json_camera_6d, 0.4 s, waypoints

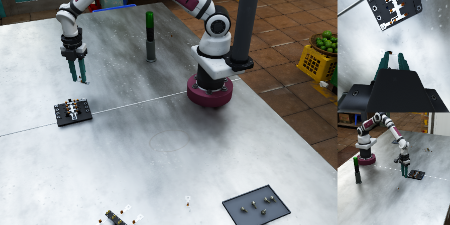R -332 -127 1209, -1 77 63, -99 -10 10, 23. Camera 728, 0 -77 -63
{"arm": {"position": [-0.332, -0.127, 1.209], "rotation": [-0.142, 0.626, -0.767, -0.990, -0.100, 0.101], "gripper": 0.023}}

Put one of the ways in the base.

{"arm": {"position": [-0.331, -0.069, 1.150], "rotation": [0.315, 0.595, -0.739, -0.949, 0.189, -0.252], "gripper": 0.018}}
